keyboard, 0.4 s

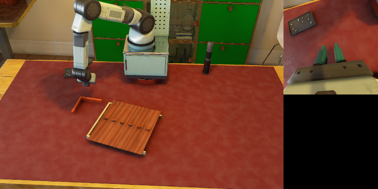R -303 1057 1381, 5 76 65, 100 0 -9, 26. Camera 1129, 0 64 77, 100 1 0

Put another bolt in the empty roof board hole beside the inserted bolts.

> a38 f2 w35 k9 e28 j4
